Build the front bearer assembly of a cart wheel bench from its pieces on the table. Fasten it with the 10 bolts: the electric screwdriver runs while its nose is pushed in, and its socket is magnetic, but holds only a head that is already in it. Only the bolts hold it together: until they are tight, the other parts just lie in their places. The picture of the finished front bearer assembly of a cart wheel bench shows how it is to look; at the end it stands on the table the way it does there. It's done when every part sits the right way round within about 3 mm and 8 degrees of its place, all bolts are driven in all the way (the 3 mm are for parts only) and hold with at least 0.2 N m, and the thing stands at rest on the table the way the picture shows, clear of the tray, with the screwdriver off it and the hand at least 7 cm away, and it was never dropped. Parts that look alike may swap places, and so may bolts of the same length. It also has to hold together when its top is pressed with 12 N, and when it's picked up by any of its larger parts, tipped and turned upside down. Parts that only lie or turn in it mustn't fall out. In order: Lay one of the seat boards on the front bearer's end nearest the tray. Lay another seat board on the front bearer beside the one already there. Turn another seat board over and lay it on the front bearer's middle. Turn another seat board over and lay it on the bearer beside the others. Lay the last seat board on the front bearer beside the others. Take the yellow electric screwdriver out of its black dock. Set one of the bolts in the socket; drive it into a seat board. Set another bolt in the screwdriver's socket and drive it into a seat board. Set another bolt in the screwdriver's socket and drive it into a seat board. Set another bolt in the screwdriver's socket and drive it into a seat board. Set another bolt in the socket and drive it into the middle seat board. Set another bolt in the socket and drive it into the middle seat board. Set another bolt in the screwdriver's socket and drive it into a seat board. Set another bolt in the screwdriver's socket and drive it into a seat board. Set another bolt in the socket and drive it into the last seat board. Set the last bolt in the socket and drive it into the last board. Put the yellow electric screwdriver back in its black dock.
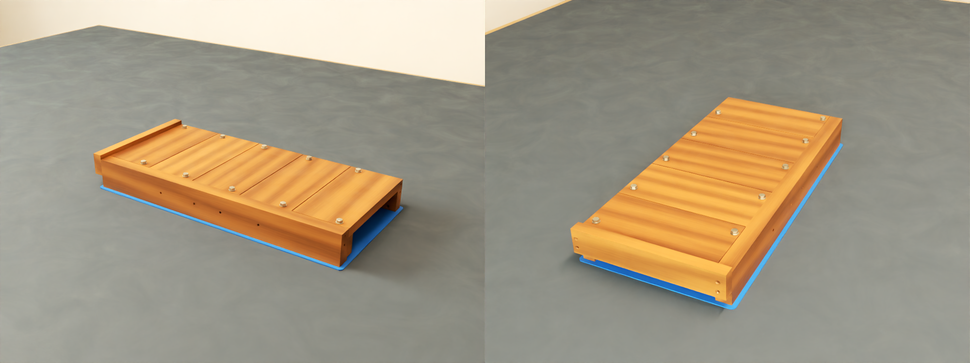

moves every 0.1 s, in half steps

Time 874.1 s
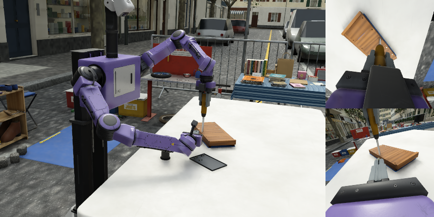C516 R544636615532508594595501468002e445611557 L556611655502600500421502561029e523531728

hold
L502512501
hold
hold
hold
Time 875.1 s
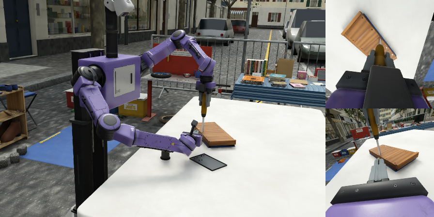C516 R544636615532508594595501468002e445611557 L556611655502600500421501561029e524531727

hold
L501512503
hold
hold
hold
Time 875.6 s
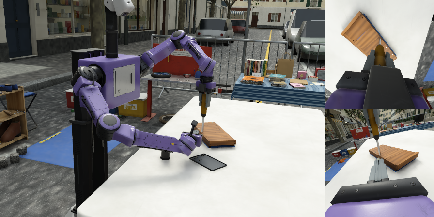C516 R544636615532508594595501468002e445611557 L556611655502600500421501561029e524531728

hold
L500512500
hold
hold
hold
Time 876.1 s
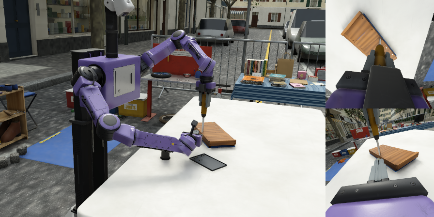C516 R544636615532508594595501468002e445611557 L556612655502600500421501561029e524531727

L501512503
hold
hold
hold
hold
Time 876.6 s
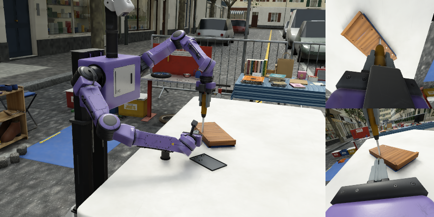C516 R544636615532508594595501468002e445611557 L556612655502600500421501561029e524531728

hold
hold
hold
hold
hold
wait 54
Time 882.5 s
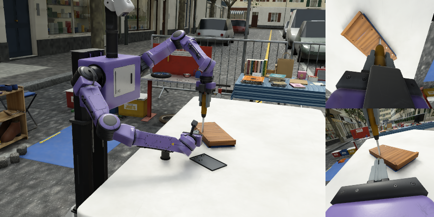C516 R544636615532508594595501468002e445611557 L556612655502600500421501561029e524531728

hold
L500510500
L500508500
L500502500
L500492500
L500480500
L501466498
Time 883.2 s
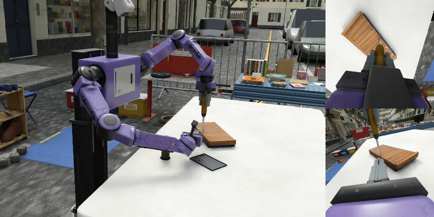C516 R544636615532508594595501468002e445611557 L557611655502600500421501561029e523530728

L499448491
L493436477
L487436458
L481436437
L476440419
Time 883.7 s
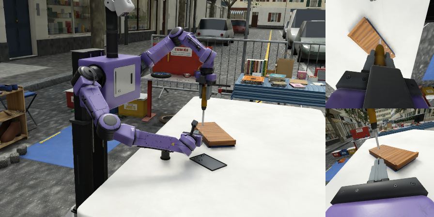C516 R544636615532508594595501468002e445611557 L555599649501600500421501561029e520526723

L471442404e490484423
L468446399
L468450399
L471460402
L474472407
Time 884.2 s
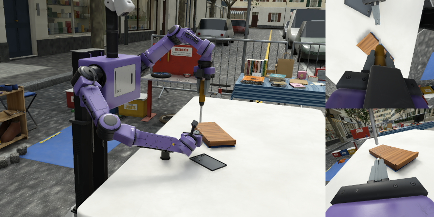C516 R544636615532508594595501468002e445611557 L549588628501600501421501561029e517523705

L478488421
L483504437
L487514456
L490516472
L494512485
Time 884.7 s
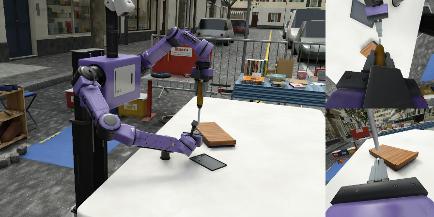C516 R544636615532508594595502468002e445611557 L545588615501600501421501561029e515525693

hold
hold
hold
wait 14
L497502501
L497506501
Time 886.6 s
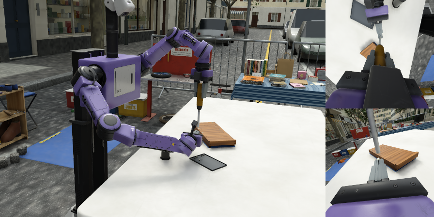C516 R544636615532508594595501468002e445611557 L545590614501600500421501561029e515526692

L497510501
L496514501
L495516503
R500498500 L497516503
L497514501
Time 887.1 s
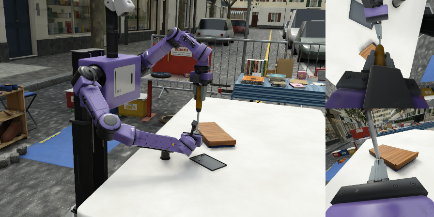C516 R544636615532508594595501468002e445611557 L544593614501600500421501561029e516526693

L499510502
L499510502
L499512502e508508502
L497512501
L498512499
